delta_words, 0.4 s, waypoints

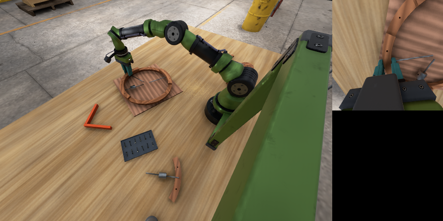R -238 493 615, 1 100 0, 84 0 -55, 23. Camera 534, 0 83 55, 100 0 0

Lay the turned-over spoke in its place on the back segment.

R down 1 tipaway 0 open 15
